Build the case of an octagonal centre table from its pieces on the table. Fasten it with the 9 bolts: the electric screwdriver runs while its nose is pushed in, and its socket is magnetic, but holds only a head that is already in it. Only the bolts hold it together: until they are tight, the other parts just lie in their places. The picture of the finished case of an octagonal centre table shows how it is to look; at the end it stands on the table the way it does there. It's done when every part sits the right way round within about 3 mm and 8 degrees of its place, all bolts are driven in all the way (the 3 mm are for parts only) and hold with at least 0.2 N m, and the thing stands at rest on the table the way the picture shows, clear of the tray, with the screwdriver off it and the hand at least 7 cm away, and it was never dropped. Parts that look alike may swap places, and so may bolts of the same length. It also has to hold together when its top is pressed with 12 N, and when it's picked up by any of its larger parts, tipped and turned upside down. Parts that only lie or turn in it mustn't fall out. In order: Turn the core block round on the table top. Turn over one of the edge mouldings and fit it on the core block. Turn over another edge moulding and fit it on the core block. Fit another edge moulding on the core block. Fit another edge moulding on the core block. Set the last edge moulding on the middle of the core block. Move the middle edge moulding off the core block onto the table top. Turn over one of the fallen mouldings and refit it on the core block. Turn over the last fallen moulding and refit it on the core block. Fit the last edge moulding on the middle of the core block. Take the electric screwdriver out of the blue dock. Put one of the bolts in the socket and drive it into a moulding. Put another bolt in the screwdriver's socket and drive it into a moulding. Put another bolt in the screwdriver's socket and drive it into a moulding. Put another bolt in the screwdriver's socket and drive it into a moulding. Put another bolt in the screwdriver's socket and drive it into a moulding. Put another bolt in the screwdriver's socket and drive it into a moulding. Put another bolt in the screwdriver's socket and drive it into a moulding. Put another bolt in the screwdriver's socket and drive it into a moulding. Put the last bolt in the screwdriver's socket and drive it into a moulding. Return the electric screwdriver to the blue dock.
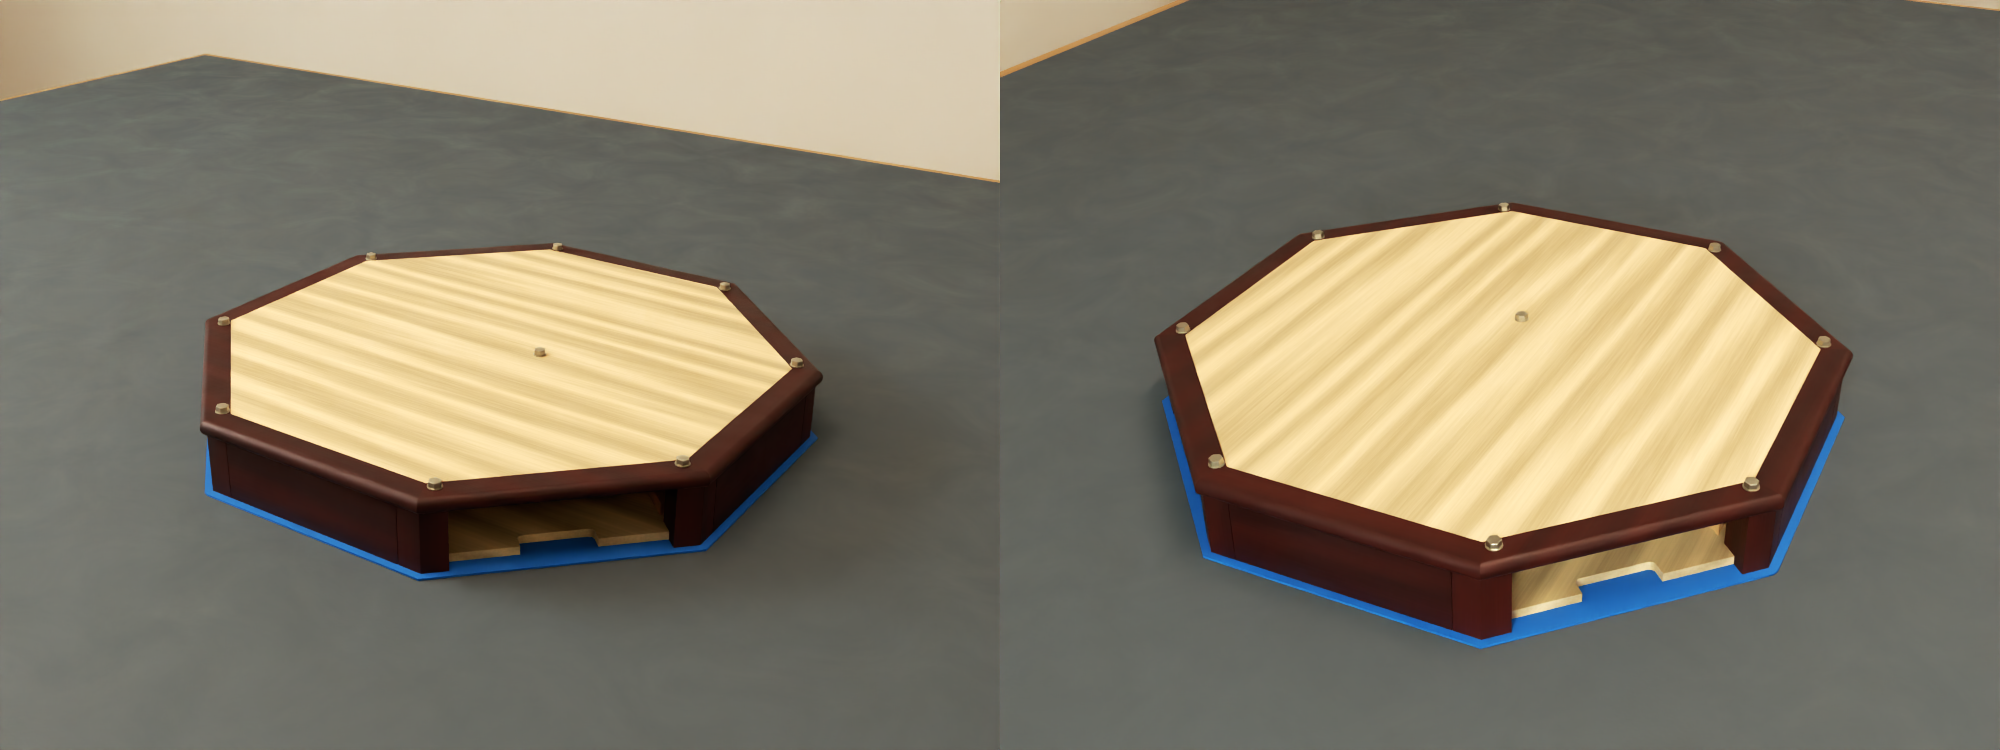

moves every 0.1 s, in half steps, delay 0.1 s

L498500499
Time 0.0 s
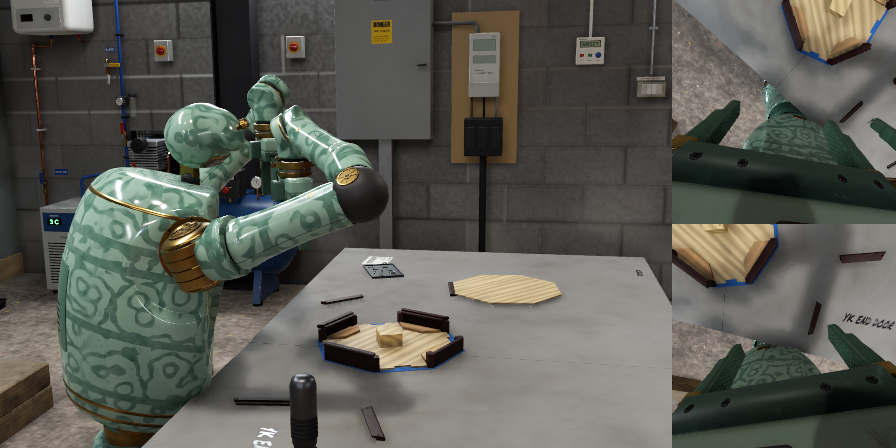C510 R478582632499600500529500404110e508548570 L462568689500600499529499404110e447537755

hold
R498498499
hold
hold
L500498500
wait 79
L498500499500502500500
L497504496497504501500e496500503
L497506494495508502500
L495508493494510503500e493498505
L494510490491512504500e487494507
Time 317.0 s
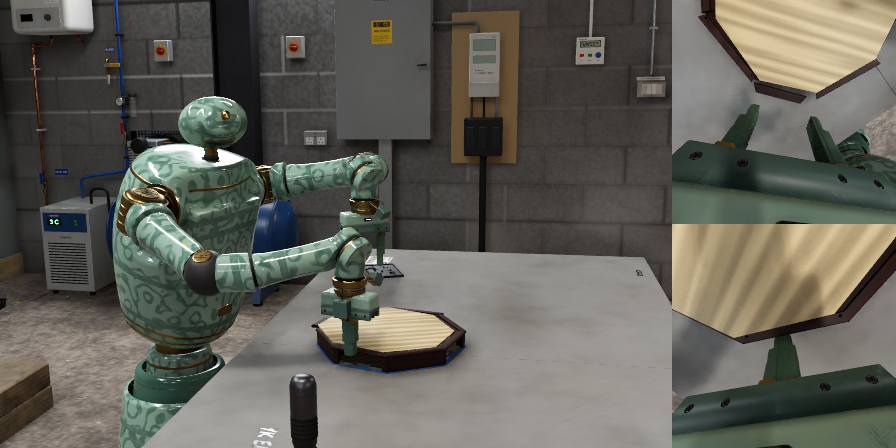C510 R504643644500600500588500453000e432598642 L514615718500600500404500472063e518565790

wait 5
R499498502
R497496501
R498488499500500500540
R497472496
R497452494
R496434495
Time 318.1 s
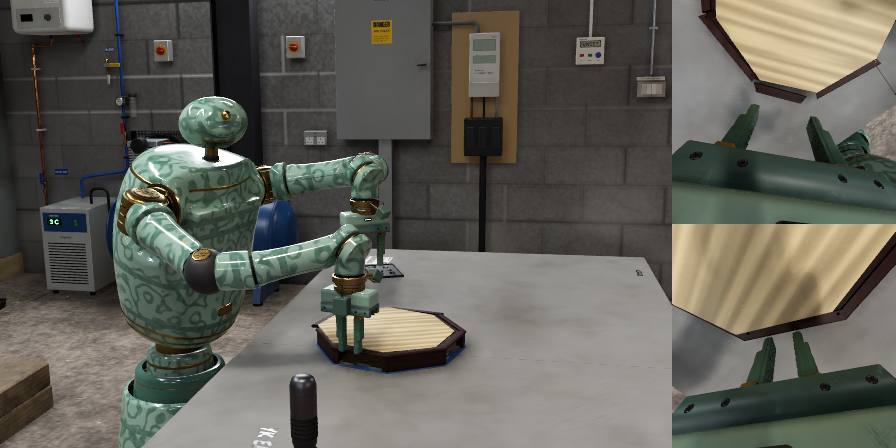C510 R504637643500600500588500453040e432595641 L514615718500600500404500472063e518565790

R496424495
R496422495
R496432498
R496454498
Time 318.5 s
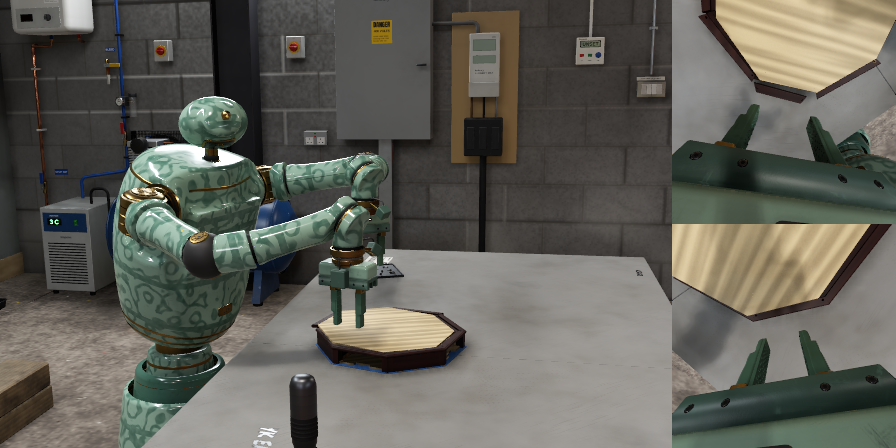C510 R503621642500600500588500453040e433585640 L514615718500600500404500472063e518565790

R496474498
hold
R499496502
hold
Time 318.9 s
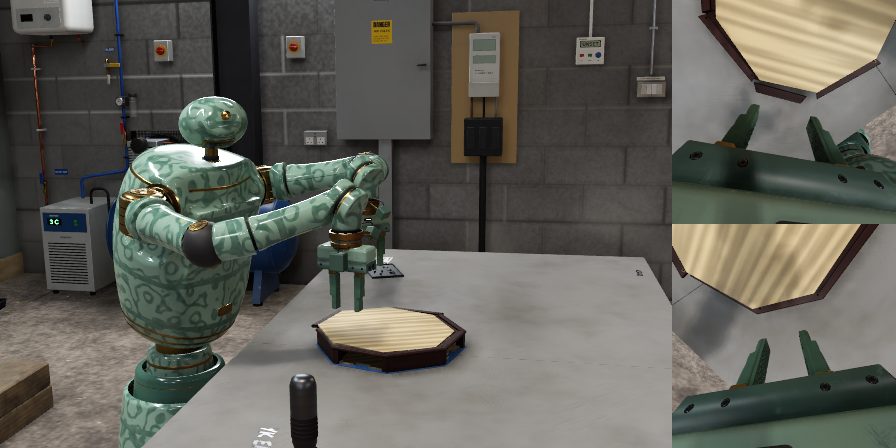C510 R503618642500600500588500453040e433583639 L514615718500600500404500472063e518565790

hold
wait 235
R496498500500500500510 L497498501500502500490
R486498501 L498500499501508498500
R470496504 L495500497502518496500
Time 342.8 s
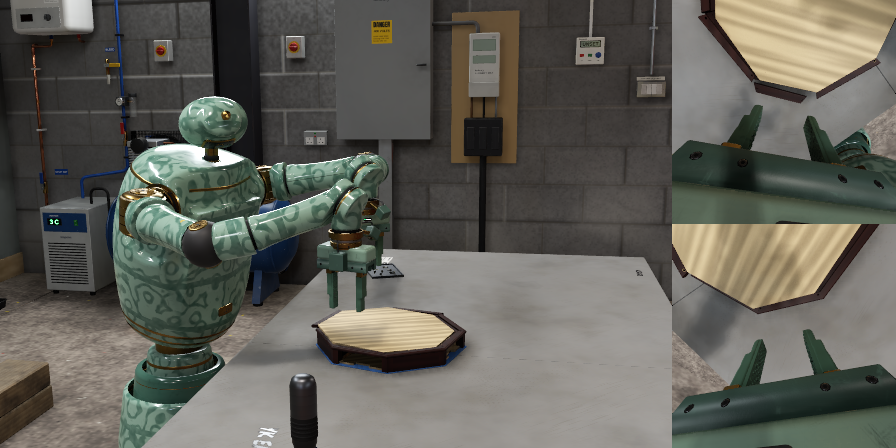C510 R501618642500600500588500453050e432583639 L514615718500600500403500475053e518566790

R450492509 L490500497504530493500
R429488514 L488502496505542491500
R414486515 L488502493506552489500
R409486517 L486502492506558489500
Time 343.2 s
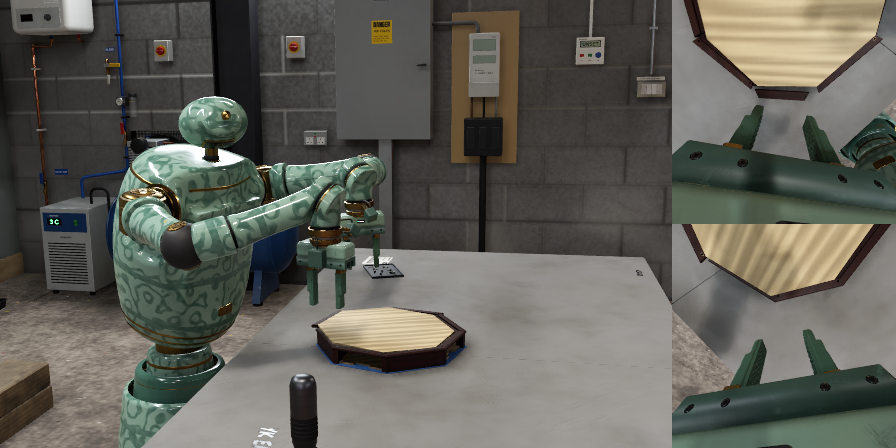C510 R487616645500600499588499453050e419581631 L512616717507600503400507505053e517567787

R405486519 L486504492508560489500
R403488520 L486504492508558489500
R403486520e419492481 L486502492510558490500
R407486520 L485502494510558490500e494520481
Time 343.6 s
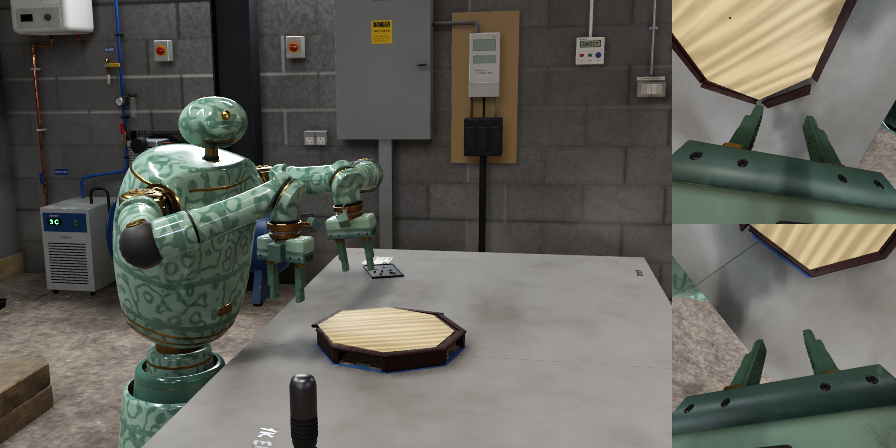C510 R467613648501600499588499453050e401579625 L509617715516599504414512549053e516569783

R416490520 L486502492510558490500
R431492517 L488504493513556489500
R450492512 L487502491513558489500
R468494508 L487502491513558489500
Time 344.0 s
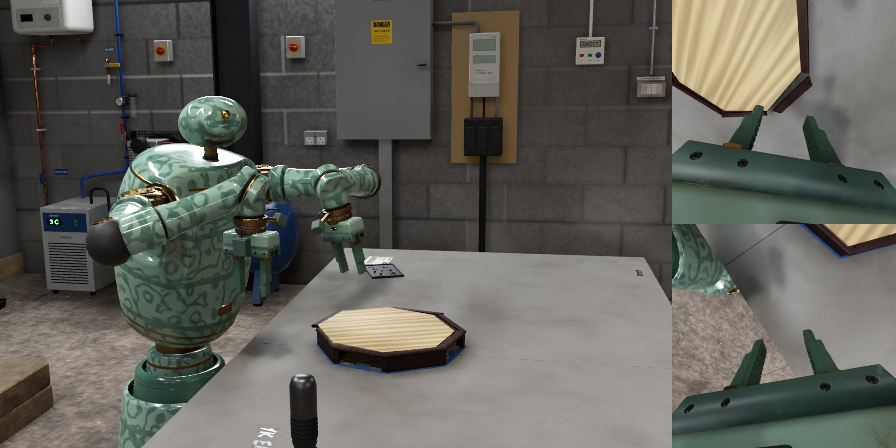C510 R452612652500600499588500453050e388577624 L506618713526596503444512582053e515573779

R485496503502500501500 L487502491515558490500e494522481
R495498502 L487502491516558488500
L485502490517560486500
L484500491518560487500e493502487
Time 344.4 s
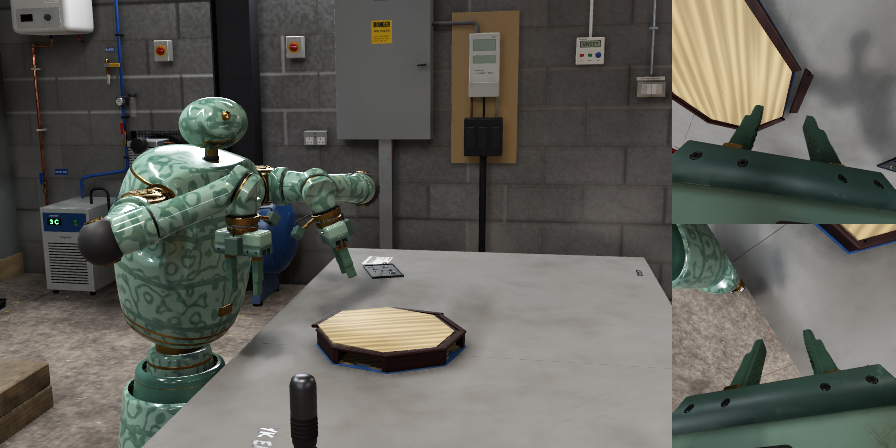C510 R450611652500600500588500453050e386577624 L503618711536593500487504599053e514577775

L486502492518558487500
L485502490518558487500e494496490
L485504490520556488500
L485502490521556486500e495498488
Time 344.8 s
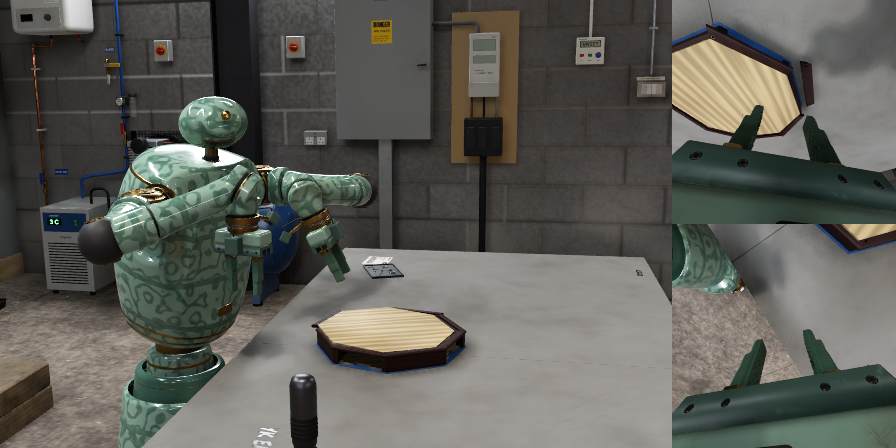C510 R450611652500600500588500453050e386577624 L500619708544590496531489594053e512577773

L485502490519556485500
L485502490520556484500e496498491
L484502491522556485500
L482500490522556485500e493504492
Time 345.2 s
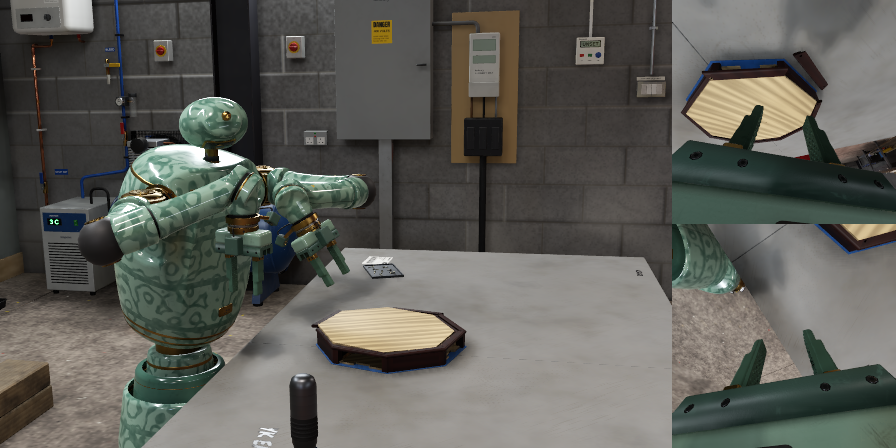C510 R450611652500600500588500453050e387577624 L497620706551585490565469570053e511578770

L483502489523556483500e493498492
L485502490524554481500
L483502489524552481500
L483502489524554481500e496506491
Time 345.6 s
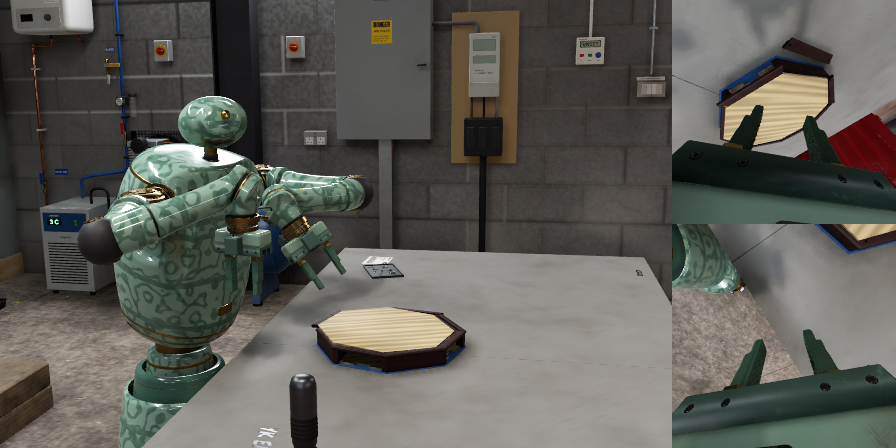C510 R450611652500600500588500453050e386577624 L494620703557580483581450531053e509579768

L483502489522552480500
L485502490523550478500e497510494
L485502490523550478500e496502495
L484508491522546480500
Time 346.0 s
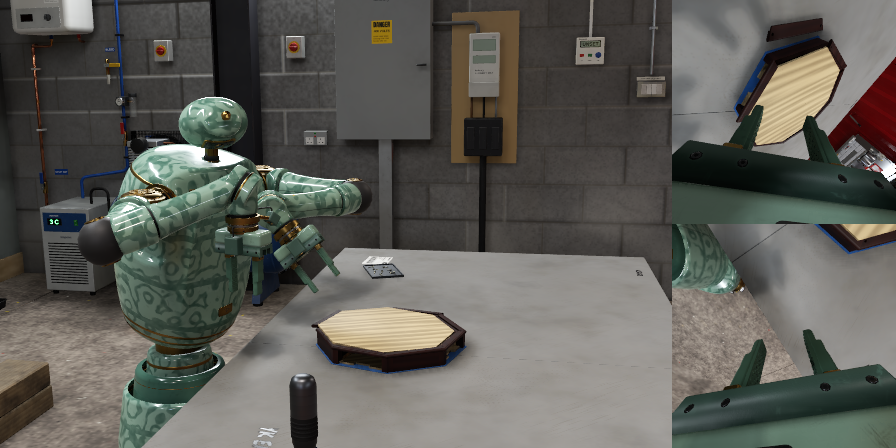C510 R450611652500600500588500453050e386577624 L491621701560575473576435489053e509580766

L486518492518536484500
L489528494511526488500
L493534496507516492500
L496536500
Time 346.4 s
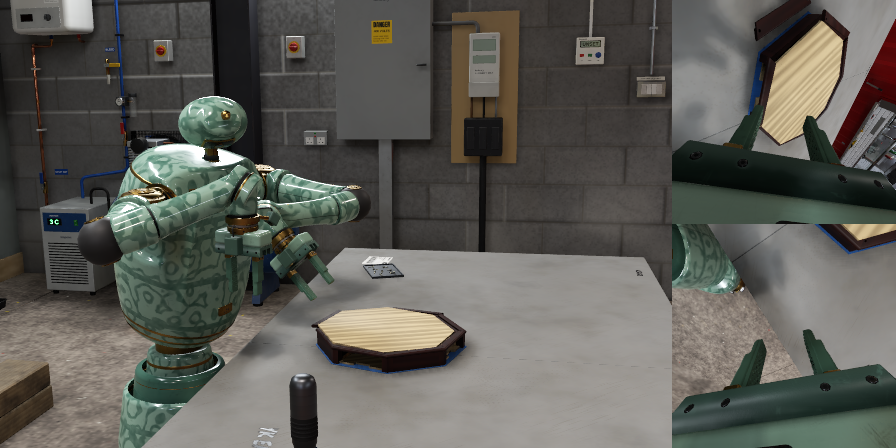C510 R450611652500600500588500453050e386577624 L488627699561572468564431467053e508587766

L498528499
L500518500500500500500
hold
L499502502
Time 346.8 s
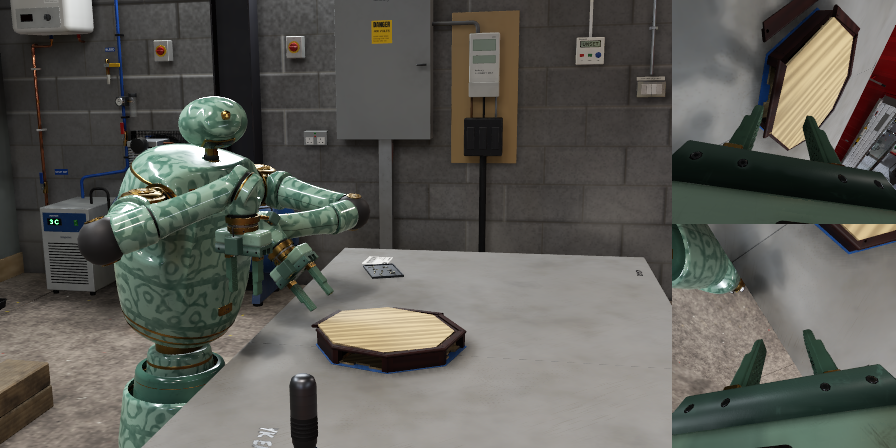C510 R450611652500600500588500453050e386577624 L488631699561572468564431467053e507590766

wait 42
L500500500
L503502499
L505504498
L506504497
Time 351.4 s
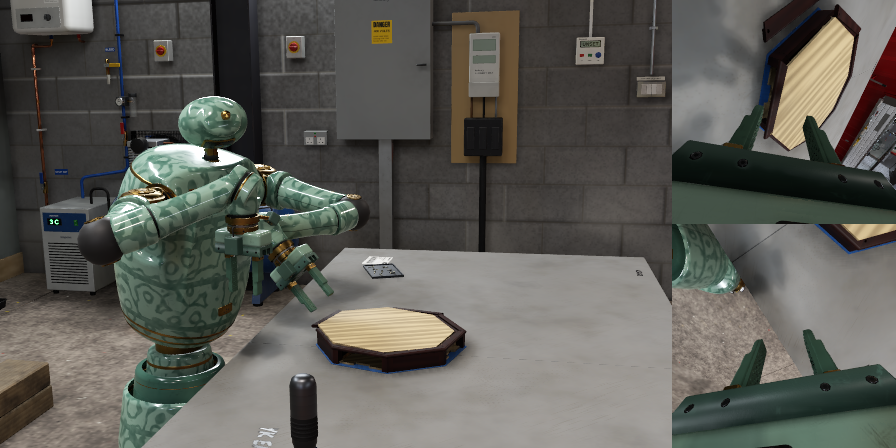C510 R450611652500600500588500453050e386577624 L489632699561572468564431467053e507591767

L506506497
L506508497
L505508498
L505506498
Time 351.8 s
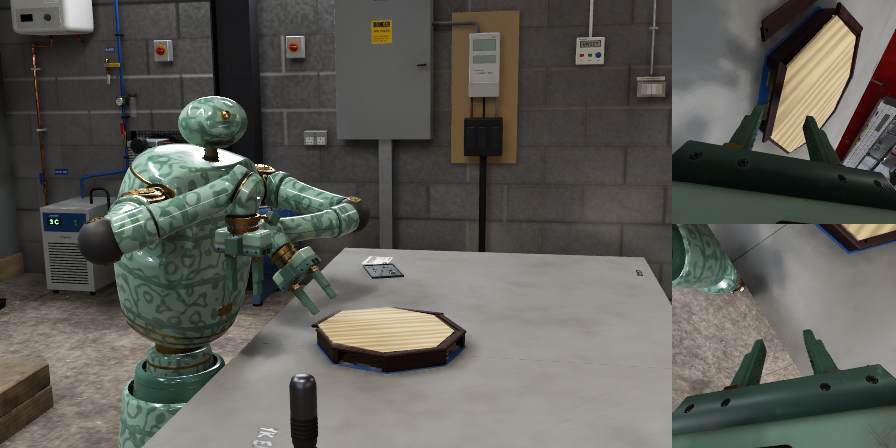C510 R450611652500600500588500453050e386577624 L490634698561572468564431467053e507593767

L506506497
L506506497
L506508497
L505508498
